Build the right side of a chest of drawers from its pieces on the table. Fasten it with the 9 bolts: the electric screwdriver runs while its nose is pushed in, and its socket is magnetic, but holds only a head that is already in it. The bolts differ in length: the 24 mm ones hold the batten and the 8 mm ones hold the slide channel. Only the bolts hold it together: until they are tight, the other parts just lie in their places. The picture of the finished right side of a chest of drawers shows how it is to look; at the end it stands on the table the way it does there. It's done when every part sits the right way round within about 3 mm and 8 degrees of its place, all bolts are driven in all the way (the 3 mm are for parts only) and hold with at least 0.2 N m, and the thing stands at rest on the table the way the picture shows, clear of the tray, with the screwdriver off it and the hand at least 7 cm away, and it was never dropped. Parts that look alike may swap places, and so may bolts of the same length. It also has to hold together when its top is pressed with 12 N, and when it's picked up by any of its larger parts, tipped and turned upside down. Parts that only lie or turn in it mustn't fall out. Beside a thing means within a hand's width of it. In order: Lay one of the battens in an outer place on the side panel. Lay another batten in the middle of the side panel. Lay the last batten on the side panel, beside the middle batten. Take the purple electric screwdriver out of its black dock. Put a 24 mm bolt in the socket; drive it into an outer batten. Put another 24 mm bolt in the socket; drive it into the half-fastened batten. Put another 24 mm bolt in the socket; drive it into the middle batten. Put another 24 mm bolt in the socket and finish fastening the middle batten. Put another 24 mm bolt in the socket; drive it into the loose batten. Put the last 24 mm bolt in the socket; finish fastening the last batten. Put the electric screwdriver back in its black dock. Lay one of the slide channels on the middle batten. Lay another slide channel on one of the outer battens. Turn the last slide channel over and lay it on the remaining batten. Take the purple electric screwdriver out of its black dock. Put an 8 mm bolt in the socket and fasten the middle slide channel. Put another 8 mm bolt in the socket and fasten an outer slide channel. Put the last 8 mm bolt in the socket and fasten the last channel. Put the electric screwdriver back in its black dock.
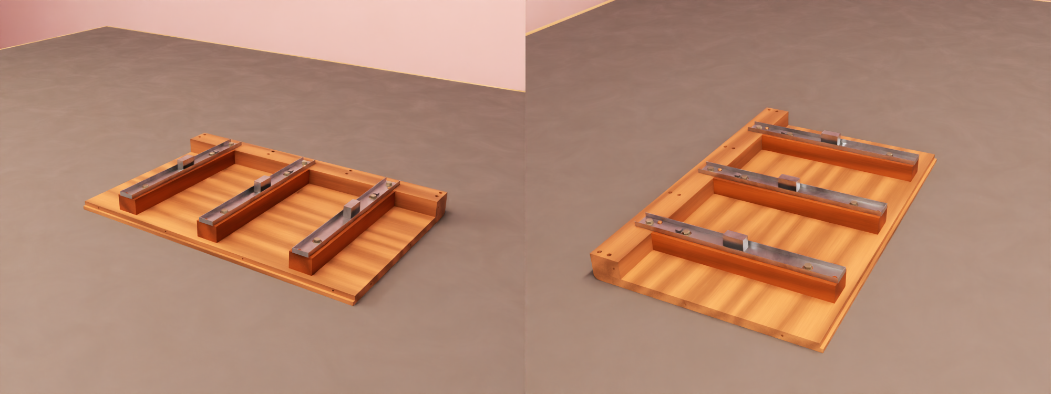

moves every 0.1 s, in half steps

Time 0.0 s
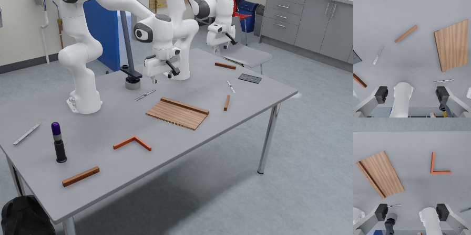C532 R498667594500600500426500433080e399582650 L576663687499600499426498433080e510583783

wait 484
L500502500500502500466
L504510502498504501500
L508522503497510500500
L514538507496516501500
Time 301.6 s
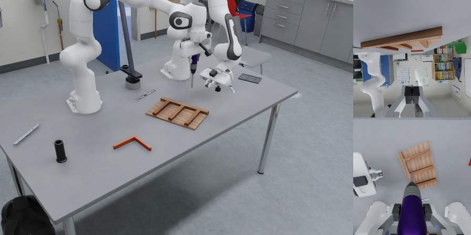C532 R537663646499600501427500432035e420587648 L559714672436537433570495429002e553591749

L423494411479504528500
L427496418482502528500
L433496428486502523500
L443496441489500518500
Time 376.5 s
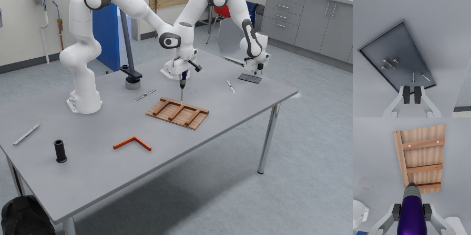C532 R524692657500600500444500417035e419587650 L654737773501600501582498558007e576602760

hold
L499504498
hold
hold
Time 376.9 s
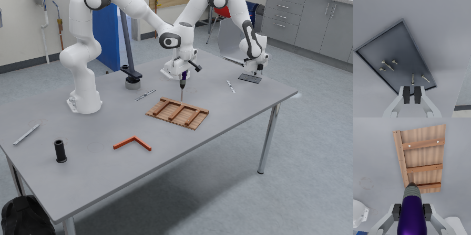C532 R524692657500600500444500417035e419587650 L654738773503600501582497558007e576603759

hold
hold
hold
hold
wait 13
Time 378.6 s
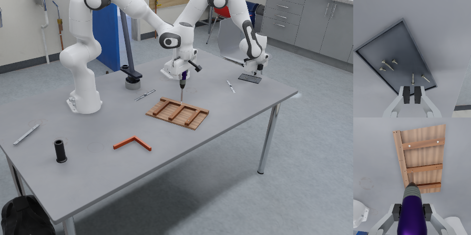C532 R524692657500600500444500417035e419587650 L654738773503600501582497558007e576603759

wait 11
R499502498
R499506498
R500508497
R500508497
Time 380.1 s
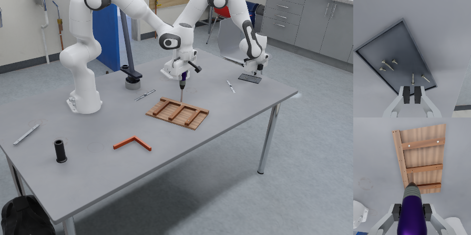C532 R524693656500600500444500417035e420587650 L654738773502600501582497558007e576603759

R500508497
R500508500
R500508500
R500506500
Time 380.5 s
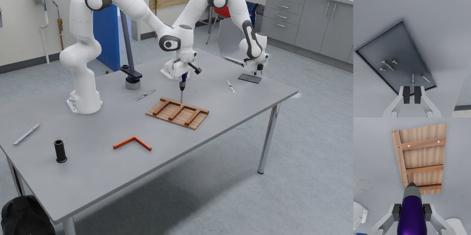C532 R524695656500600500444500417035e421588649 L654738773502600501582497558007e576603759

R500504500
R500502500
R500502500
hold
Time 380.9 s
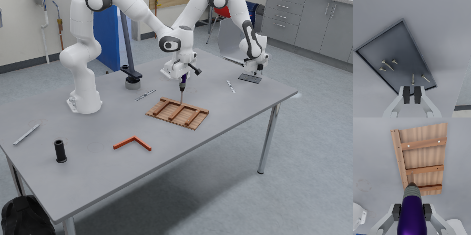C532 R524696656500600500444500417035e421588649 L654738773502600501582497558007e576603759

R500500500
hold
hold
hold
R500504500
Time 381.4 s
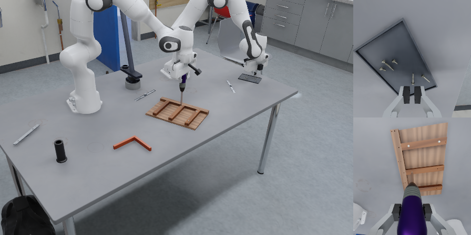C532 R524696656500600500444500417035e421588649 L654738773503600501582497558007e576603759

R500514500
R500520500
R500520500
R498512501
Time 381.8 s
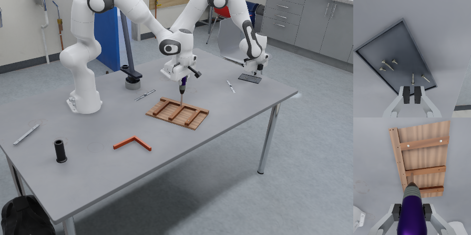C532 R524700656499600500444500417035e423589648 L654738773503600501582497558007e576603759

hold
R498506501
R500508500
hold
R500508500
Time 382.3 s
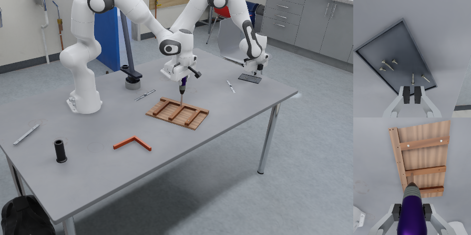C532 R525700656499600500444500417035e424589648 L654738773503600501582497558007e576603759

hold
R498508501
R498508501
hold
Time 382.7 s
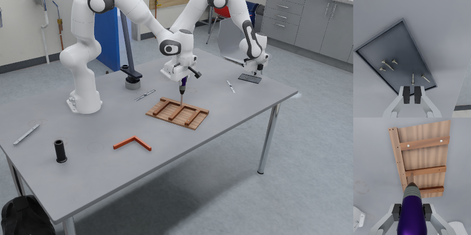C532 R525700656499600500444500417035e424589648 L654738773503600501582497558007e576603759

hold
R498510501
hold
hold
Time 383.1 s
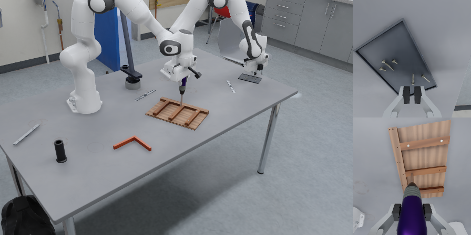C532 R525701656499600500444500417035e424589647 L654738773503600501582497558007e576603759

hold
hold
hold
R498510501
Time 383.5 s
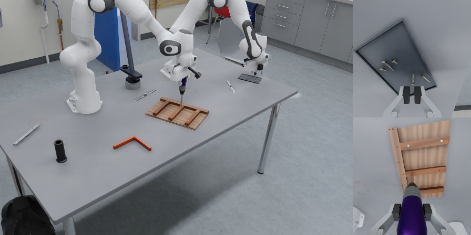C532 R525701656499600500444500417035e424589647 L654738773503600501582497558007e576603759

hold
hold
hold
hold
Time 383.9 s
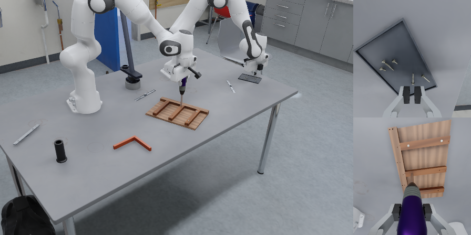C532 R525701656499600500444500417035e424589647 L654738773503600501582497558007e576603759

R497510500
hold
hold
R500508500
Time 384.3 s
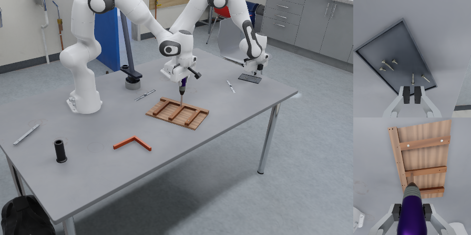C532 R524701656499600500444500417035e424589647 L654738773503600501582497558007e576603759

hold
hold
R498510501
hold
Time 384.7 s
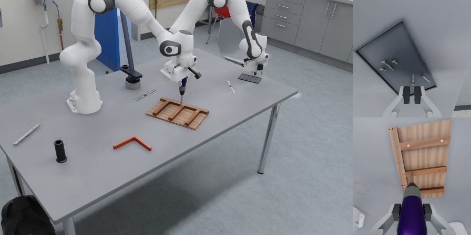C532 R525701656499600500444500417035e424589647 L654738773503600501582497558007e576603759

hold
hold
R497510500
hold
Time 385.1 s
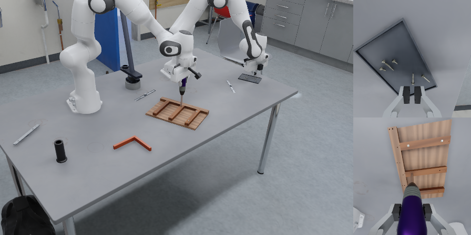C532 R525702656499600500444500417035e425589647 L654738773503600501582497558007e576603759

R498510501
hold
hold
hold
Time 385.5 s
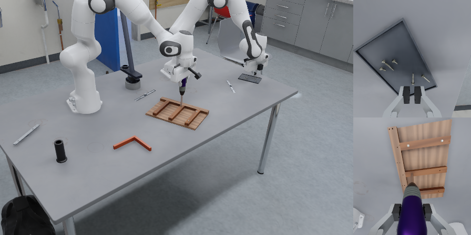C532 R525702656499600500444500417035e425589647 L654738773503600501582497558007e576603759

hold
hold
hold
R497510500
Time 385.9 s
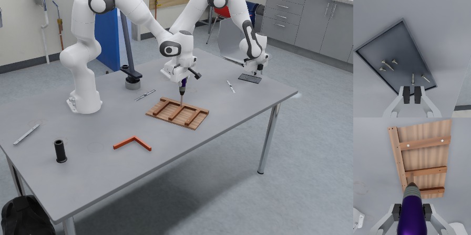C532 R525702656499600500444500417035e425590647 L654738773503600501582497558007e576603759

hold
hold
hold
R498510501
